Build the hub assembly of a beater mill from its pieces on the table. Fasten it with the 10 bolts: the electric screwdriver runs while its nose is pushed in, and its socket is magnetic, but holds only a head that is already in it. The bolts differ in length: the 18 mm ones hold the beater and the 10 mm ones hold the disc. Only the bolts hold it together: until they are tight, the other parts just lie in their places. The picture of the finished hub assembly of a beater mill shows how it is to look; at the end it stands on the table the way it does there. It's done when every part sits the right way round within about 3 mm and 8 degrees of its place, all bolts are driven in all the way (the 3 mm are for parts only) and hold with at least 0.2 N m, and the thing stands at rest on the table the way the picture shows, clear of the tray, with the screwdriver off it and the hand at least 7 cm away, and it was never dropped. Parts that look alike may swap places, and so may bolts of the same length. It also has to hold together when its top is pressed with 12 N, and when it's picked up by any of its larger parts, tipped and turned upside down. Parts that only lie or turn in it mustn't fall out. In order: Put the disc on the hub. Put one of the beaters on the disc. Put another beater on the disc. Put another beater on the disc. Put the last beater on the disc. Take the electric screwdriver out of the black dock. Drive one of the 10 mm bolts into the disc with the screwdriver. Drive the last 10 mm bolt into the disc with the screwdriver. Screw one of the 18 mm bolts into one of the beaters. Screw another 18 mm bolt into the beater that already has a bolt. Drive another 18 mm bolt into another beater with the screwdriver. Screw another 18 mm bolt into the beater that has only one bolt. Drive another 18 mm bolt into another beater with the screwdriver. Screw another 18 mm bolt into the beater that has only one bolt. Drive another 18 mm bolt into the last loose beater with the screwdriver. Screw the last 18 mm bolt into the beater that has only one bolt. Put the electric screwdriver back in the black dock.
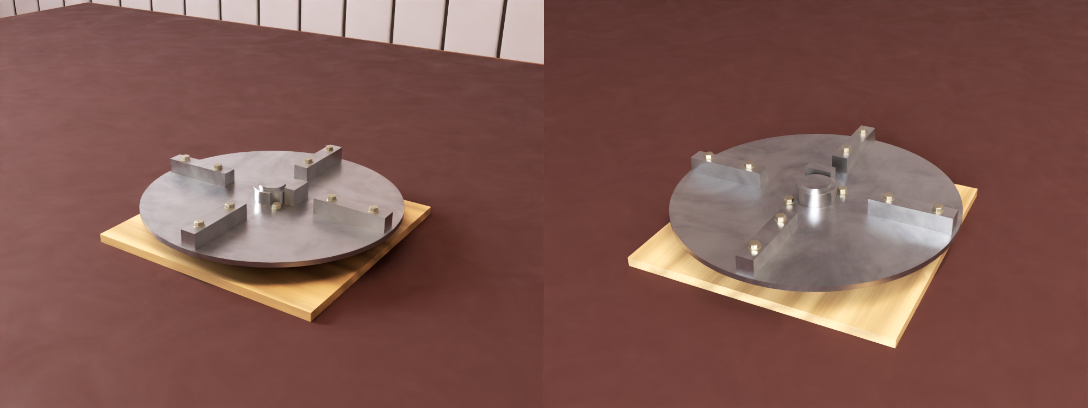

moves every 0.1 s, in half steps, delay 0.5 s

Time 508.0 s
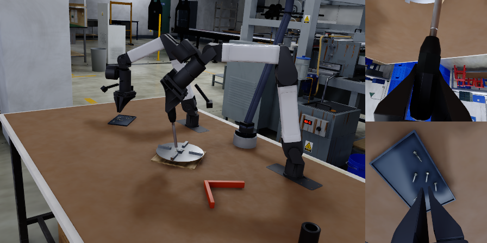C519 R431627648501600498415502553008 L491584538429569512483500401028

hold
hold
hold
hold
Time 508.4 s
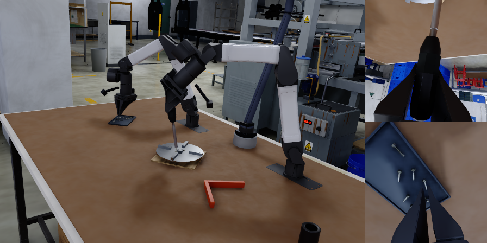C519 R430631651500600500417500556008 L491584538429569512483500401028

hold
hold
hold
hold
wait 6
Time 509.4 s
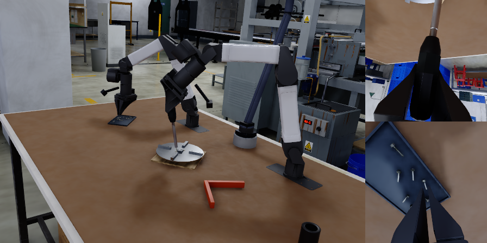C519 R430631651501600501417500556008 L491584538429569512483500401028

hold
hold
hold
hold
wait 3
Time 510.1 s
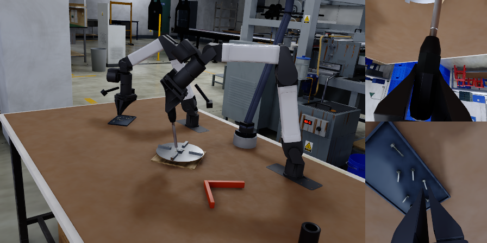C519 R430631651501600501417500556008 L491584538429569512483500401028

hold
hold
hold
hold
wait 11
